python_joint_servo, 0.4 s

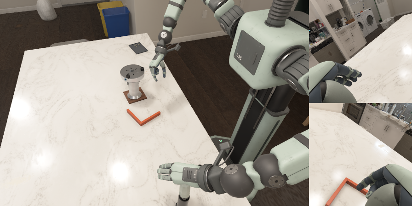R joints 144 48 -7 126 -13 -2 -51, 414 -219 955, -14 41 -90, 94 35 2, 24, tips 12 14 105, 12 65 106, 5 36 62, -8 34 55. L joints 139 57 9 93 -6 -29 -51, 539 313 1028, -1 -45 -89, -92 36 -17, 81, tips 13 9 104, 18 -86 105, 4 -88 105, -10 -88 102. Torso joints 772. Base. Camera 691 588 1613, -21 -68 -70, -95 30 -1
right.servo_j([2.519, 0.843, -0.125, 2.198, -0.225, -0.039, -0.883])
right.gripper.move(0.024)
right.move_thumb(0.012, 0.014, 0.105)
right.move_index(0.012, 0.065, 0.106)
right.move_middle(0.005, 0.036, 0.062)
right.move_ring(-0.008, 0.034, 0.055)
left.servo_j([2.434, 0.992, 0.164, 1.629, -0.103, -0.513, -0.890])
left.gripper.move(0.081)
left.move_thumb(0.013, 0.009, 0.104)
left.move_index(0.018, -0.086, 0.105)
left.move_middle(0.004, -0.088, 0.105)
left.move_ring(-0.010, -0.088, 0.102)
torso.move(0.772)
base.move(0.000, 0.000, 0.000)

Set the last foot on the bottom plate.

right.servo_j([2.280, 0.720, 0.097, 2.326, -0.258, 0.222, -0.886])
right.move_thumb(0.013, 0.014, 0.105)
right.move_middle(0.005, 0.037, 0.062)
right.move_ring(-0.008, 0.034, 0.056)
left.servo_j([2.435, 0.993, 0.163, 1.630, -0.103, -0.513, -0.891])
left.move_thumb(0.013, 0.010, 0.103)
left.move_index(0.018, -0.088, 0.105)
